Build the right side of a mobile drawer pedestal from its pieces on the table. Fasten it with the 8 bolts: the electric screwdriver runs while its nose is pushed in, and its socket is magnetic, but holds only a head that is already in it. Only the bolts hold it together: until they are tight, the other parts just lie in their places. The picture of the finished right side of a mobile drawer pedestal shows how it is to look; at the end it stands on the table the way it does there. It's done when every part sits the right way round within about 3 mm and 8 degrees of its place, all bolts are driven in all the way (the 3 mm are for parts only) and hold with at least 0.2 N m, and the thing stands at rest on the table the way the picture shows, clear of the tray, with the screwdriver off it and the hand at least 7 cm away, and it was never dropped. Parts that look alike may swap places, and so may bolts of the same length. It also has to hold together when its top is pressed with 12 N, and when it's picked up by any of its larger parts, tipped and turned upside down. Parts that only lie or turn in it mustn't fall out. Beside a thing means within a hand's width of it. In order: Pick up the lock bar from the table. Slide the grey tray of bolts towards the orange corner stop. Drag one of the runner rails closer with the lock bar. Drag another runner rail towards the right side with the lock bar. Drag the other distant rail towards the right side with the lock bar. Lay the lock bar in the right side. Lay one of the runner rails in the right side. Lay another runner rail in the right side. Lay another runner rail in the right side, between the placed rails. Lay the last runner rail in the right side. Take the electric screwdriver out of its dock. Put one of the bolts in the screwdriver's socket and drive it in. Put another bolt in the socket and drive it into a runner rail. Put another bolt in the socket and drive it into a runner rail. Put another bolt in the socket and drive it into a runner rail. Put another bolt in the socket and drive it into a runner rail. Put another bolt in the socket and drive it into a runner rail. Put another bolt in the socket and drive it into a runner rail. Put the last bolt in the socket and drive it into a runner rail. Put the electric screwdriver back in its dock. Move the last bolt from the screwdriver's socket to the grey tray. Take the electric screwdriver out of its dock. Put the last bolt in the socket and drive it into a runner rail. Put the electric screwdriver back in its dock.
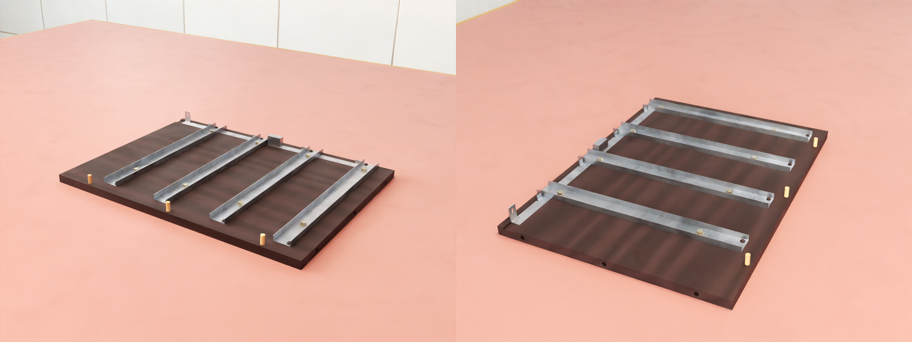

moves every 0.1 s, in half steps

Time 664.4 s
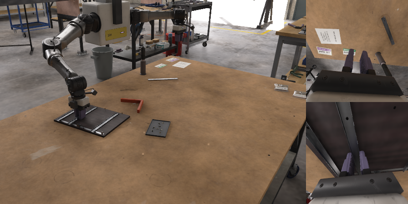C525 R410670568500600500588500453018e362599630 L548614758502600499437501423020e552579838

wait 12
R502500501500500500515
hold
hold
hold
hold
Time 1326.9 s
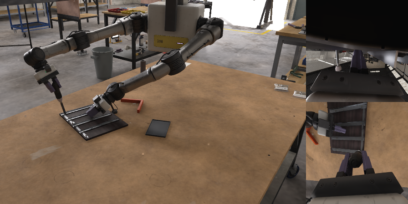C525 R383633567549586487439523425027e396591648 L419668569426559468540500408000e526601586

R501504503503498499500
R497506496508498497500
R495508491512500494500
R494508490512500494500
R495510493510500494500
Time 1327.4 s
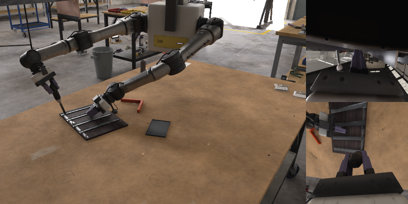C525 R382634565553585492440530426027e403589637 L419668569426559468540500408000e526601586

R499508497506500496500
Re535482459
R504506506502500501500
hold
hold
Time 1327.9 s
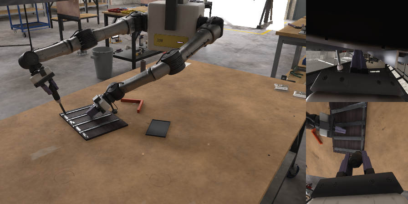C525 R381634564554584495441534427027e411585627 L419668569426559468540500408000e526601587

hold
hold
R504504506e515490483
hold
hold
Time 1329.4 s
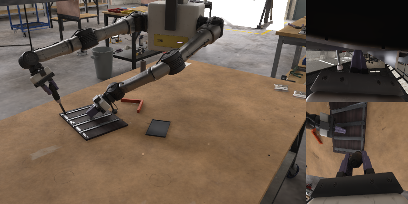C525 R381634564554584494440534427027e413584625 L419668569426559468540500408000e526601587

hold
hold
hold
hold
hold
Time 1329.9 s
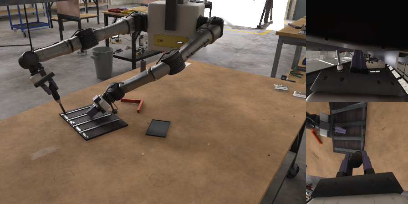C525 R381634564554584494440534427027e413584625 L419668569426559468540500408000e526601587

hold
hold
hold
hold
hold
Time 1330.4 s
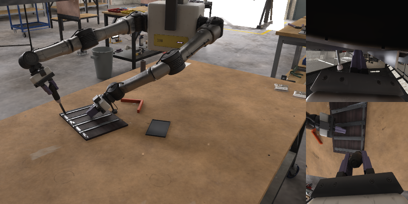C525 R381634564554584494440534427027e413584625 L419668569426559468540500408000e526601587

hold
hold
hold
hold
hold
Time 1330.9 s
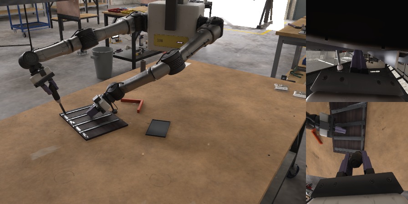C525 R381634564554584494440534427027e413584625 L419668569426559468540500408000e526601587

hold
hold
hold
hold
hold
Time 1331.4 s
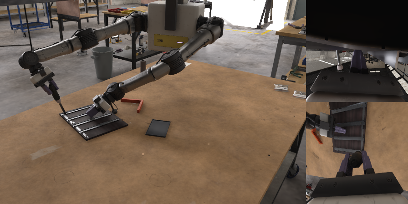C525 R381634564554584494440534427027e413584625 L419668569426559468540500408000e526601587

hold
hold
hold
hold
hold
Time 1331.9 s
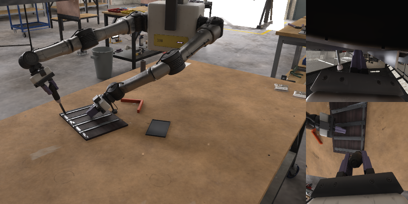C525 R381634564554584494440534427027e413584625 L419668569426559468540500408000e526601587

hold
hold
hold
hold
hold
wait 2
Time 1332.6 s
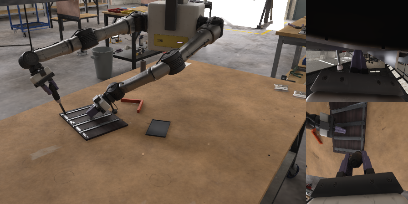C525 R381634564554584494440534427027e413584625 L419668569426559468540500408000e526601587

hold
hold
hold
hold
hold
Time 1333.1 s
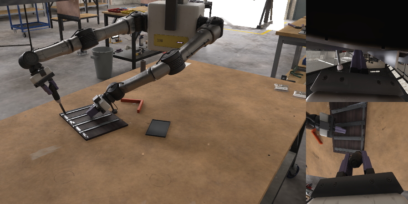C525 R381634564554584494440534427027e413584625 L419668569426559468540500408000e526601587

hold
hold
hold
hold
hold
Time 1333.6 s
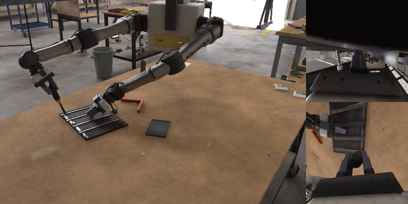C525 R381634564554584494440534427027e413584625 L419668569426559468540500408000e526601587

hold
hold
hold
hold
hold
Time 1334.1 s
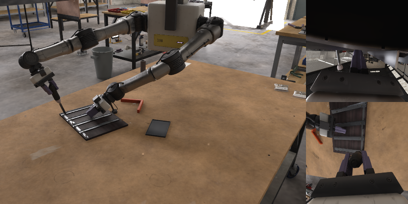C525 R381634564554584494440534427027e413584625 L419668569426559468540500408000e526601587

hold
hold
hold
hold
hold
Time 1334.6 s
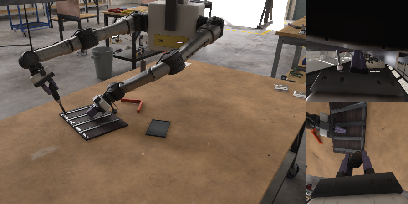C525 R381634564554584494440534427027e413584625 L419668569426559468540500408000e526601587

hold
hold
hold
hold
hold
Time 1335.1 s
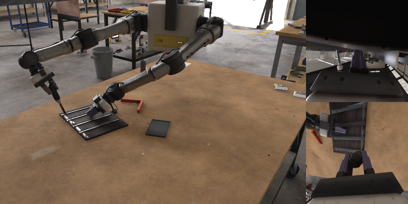C525 R381634564554584494440534427027e413584625 L419668569426559468540500408000e526601587

hold
R504502506e489506513
R504498506e477512524
R503492508
R505492509
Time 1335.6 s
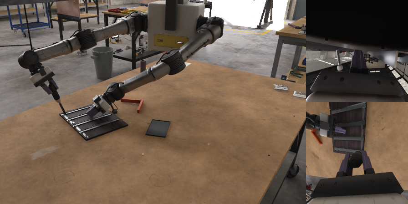C525 R381634564554584494440533427027e409586629 L419668569426559468540500408000e526601587

hold
R506500505
hold
hold
hold
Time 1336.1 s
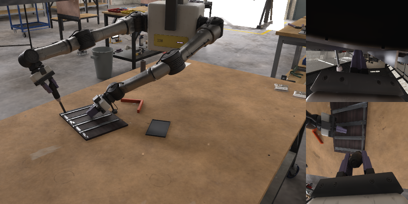C525 R381632565554584495440533427027e407586631 L419668569426559468540500408000e526601587

hold
R505502504501500498500
hold
hold
R505494507497500501500
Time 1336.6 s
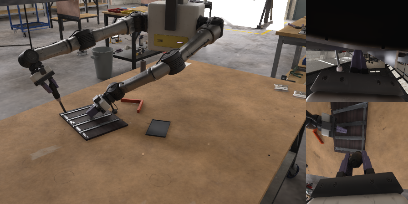C525 R381632564554584495441534427027e408586630 L419668569426559468540500408000e526601587

R508484511495500502500
R511472519491500505500
R516466521490500506500
R519460525487500509500
R522456528483500512500
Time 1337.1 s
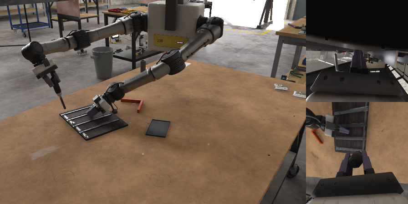C525 R383626567550586489439526425027e397590647 L419668569426559468540500408000e526601587

R521456530480500513500
R522458528481500511500
R517464524485500508500
R514474518489500508500
R509486513
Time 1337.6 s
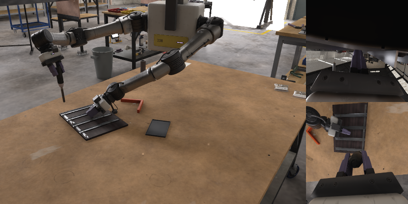C525 R387614573540588476437507423027e390590663 L419668569426559468540500408000e526601587

hold
hold
hold
hold
hold
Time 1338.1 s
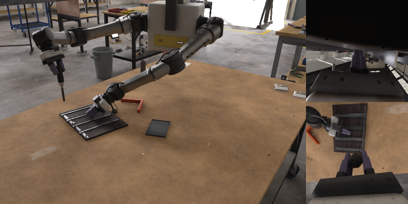C525 R388613573539588474437505422027e389590663 L419668569426559468540500408000e526601587

hold
hold
hold
hold
hold
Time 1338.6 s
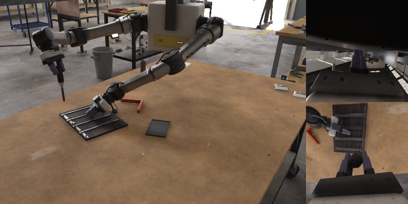C525 R388613573539588474437505422027e389590663 L419668569426559468540500408000e526601587

hold
hold
hold
hold
hold
hold
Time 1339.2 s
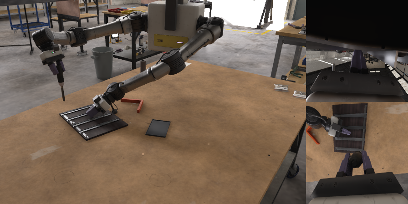C525 R388613573539588474437505422027e389590663 L419668569426559468540500408000e526601587

R505502504498500499500
hold
hold
hold
hold
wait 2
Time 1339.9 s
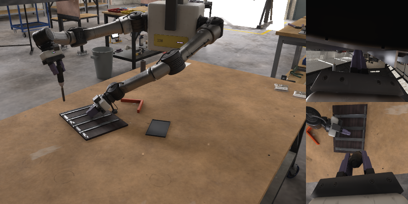C525 R388613573539588474437505422027e389590664 L419668569426559468540500408000e526601587

hold
hold
hold
hold
hold
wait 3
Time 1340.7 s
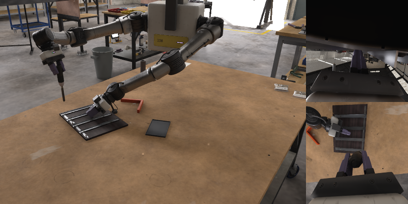C525 R388613573539588474437505422027e389590664 L419668569426559468540500408000e526601587

hold
hold
hold
hold
hold
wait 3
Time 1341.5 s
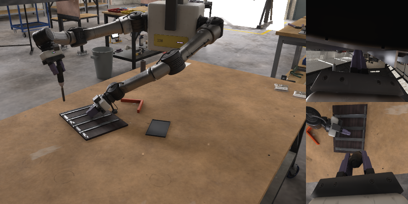C525 R388613573539588474437505422027e389590664 L419668569426559468540500408000e526601587

hold
hold
hold
hold
hold
